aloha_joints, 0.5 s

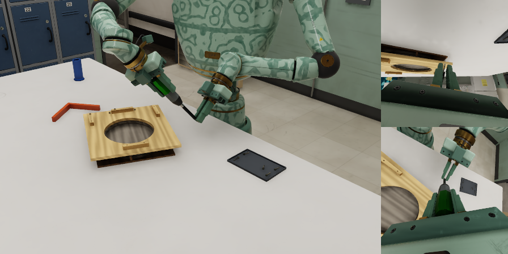R joints 73 17 -77 65 141 -105 68, 463 -24 960, -46 45 -77, -2 86 51, 30. L joints 28 33 -74 119 14 -78 68, 387 49 847, 65 -29 -70, 55 82 17, 9. Torso joints 379. Base. Camera 1433 482 1402, -81 -36 -46, -40 91 0
[0.487, 0.568, -1.296, 2.068, 0.243, -1.361, 1.189, 0.09, 1.271, 0.294, -1.343, 1.127, 2.459, -1.832, 1.187, 0.27, 0.379, 0.000, 0.000, 0.000]

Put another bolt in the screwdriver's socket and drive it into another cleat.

[0.467, 0.607, -1.271, 2.146, 0.296, -1.414, 1.200, 0.09, 1.297, 0.328, -1.345, 1.152, 2.473, -1.858, 1.203, 0.14, 0.379, 0.000, 0.000, 0.000]
